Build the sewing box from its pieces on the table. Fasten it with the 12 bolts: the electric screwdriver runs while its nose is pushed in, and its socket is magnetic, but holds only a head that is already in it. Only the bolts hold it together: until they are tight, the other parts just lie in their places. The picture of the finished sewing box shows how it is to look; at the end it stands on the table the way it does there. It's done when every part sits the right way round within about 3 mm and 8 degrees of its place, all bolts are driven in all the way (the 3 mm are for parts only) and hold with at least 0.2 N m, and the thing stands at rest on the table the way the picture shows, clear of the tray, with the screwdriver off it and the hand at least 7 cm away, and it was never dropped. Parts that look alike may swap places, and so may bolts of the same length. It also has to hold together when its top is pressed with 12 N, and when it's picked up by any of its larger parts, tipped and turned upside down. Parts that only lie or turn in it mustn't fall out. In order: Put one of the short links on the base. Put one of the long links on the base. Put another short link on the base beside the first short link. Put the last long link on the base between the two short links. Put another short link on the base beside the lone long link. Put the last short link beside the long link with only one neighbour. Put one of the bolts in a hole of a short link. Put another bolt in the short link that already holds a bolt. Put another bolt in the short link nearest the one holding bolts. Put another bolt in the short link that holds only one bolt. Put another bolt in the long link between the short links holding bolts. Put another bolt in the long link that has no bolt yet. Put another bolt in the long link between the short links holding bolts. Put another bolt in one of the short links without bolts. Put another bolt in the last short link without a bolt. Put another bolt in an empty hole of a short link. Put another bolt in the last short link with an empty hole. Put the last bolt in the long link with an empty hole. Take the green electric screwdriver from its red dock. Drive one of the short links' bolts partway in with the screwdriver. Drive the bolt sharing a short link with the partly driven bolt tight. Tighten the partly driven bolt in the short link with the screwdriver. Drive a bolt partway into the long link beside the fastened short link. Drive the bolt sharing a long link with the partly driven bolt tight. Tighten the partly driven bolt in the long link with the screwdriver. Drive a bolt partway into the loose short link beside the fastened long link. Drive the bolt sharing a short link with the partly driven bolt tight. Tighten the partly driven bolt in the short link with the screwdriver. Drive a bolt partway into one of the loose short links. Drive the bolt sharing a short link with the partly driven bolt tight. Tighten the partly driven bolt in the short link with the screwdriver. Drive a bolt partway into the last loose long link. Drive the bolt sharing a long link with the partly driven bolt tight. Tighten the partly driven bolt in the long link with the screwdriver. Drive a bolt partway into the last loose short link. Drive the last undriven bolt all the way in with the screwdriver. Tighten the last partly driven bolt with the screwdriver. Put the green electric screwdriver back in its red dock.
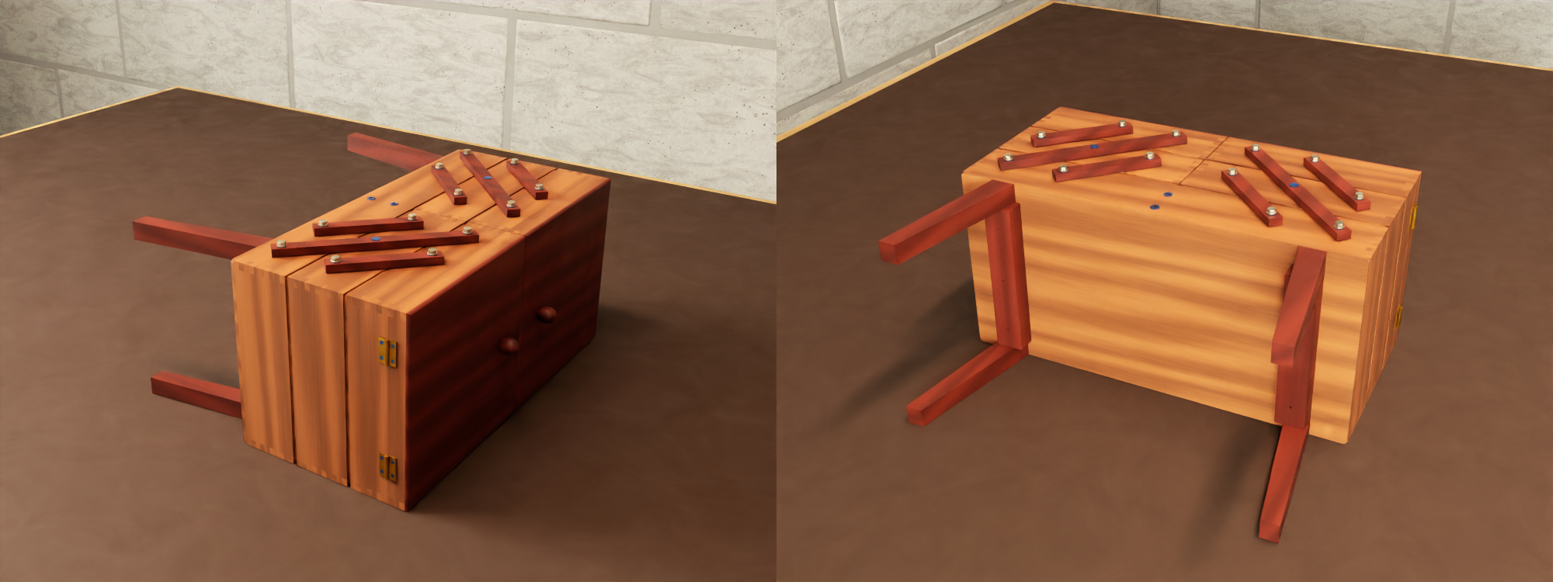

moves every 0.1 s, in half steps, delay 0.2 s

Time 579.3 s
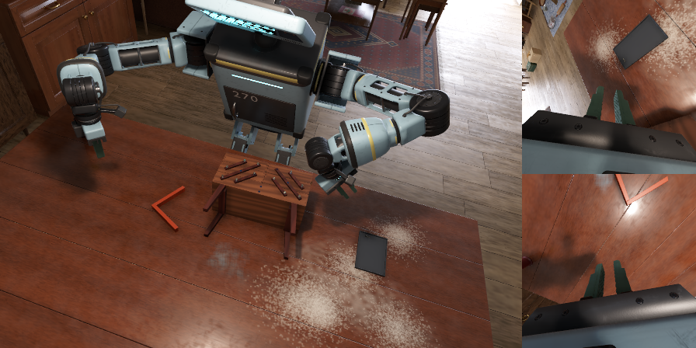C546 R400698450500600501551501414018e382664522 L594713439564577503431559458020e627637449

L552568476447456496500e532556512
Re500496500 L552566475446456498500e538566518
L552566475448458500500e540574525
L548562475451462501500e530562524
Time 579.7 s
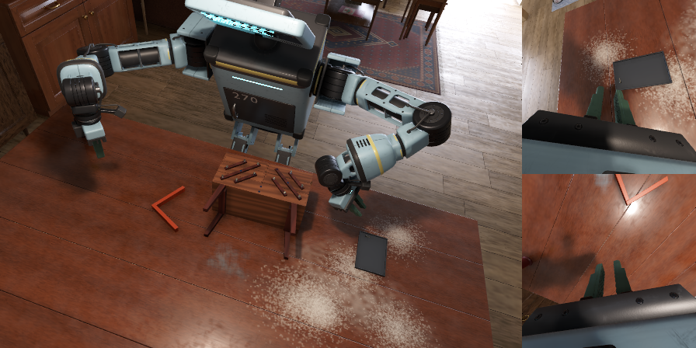C546 R400699450500600501551501414018e382665522 L606729434567574495454536419020e634648451

L539564483462470501500e519558519
L528552486470478501500
L519544493481488500500
L508528496491496501500
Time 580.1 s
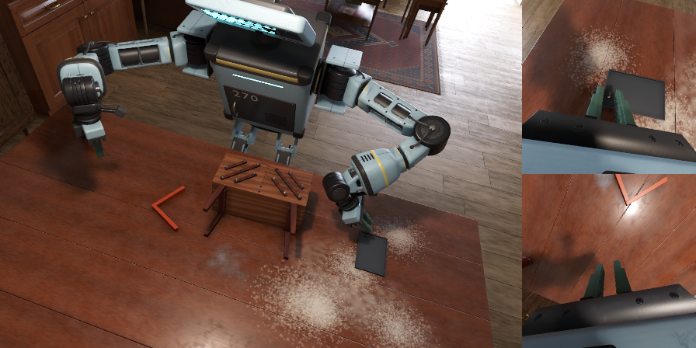C546 R400697450500600500551500414018e382663522 L615742429569572489478506403020e640662456

L501514498
hold
L500502500500500500500
L500500500
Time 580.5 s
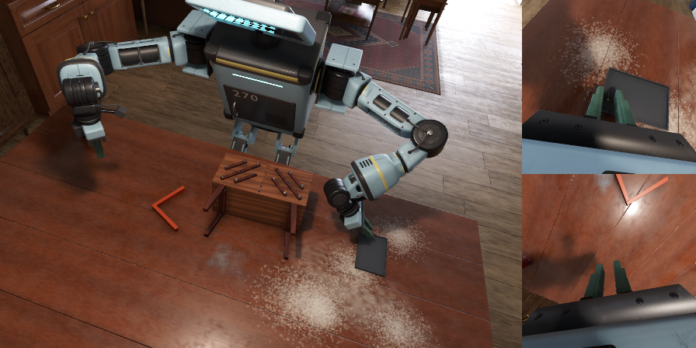C546 R400698450500600501551501414018e383663522 L617747428569572487482499402020e640665456

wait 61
L500502500500500500490
L499508497500498500500e498512499
L499514496500496500500
L501514498
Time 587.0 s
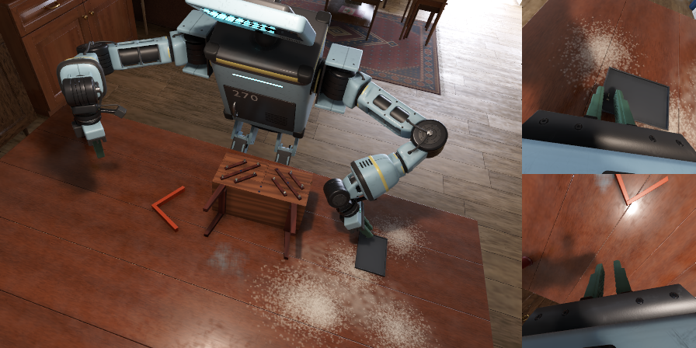C546 R400698450500600501551501414018e383663522 L617747428569572487482499402013e640665456

L501512498e500512500
L499506497
L499502497
hold
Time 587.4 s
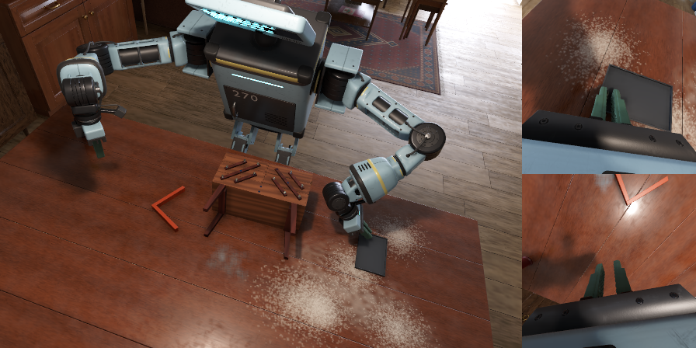C546 R400698450500600501551501414018e382664522 L617750428569572488484499401010e640668456

L498504499
L500508500
L500508500
hold
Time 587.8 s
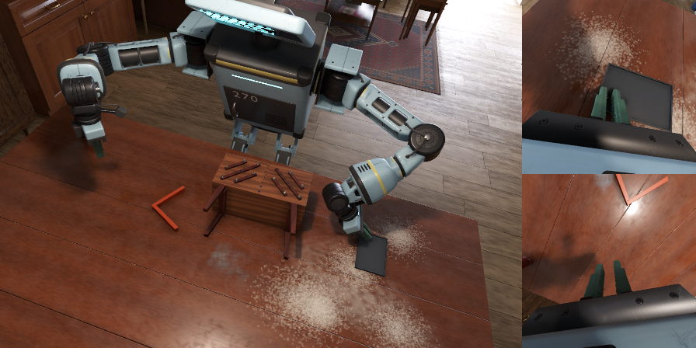C546 R400698450500600501551501414018e382664522 L617750427569571488484499401010e639669456

L500502500
L500502500500500500490
hold
hold
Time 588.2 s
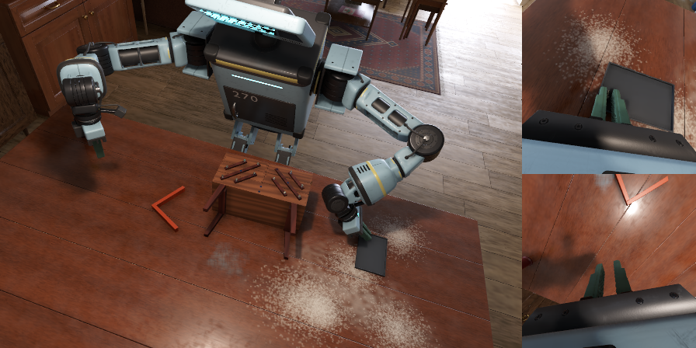C546 R400698450500600501551501414018e382664522 L617751427569571488484499401010e639669455

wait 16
L501500498
L501494498
L497482501502502501500
L491466503508506501500
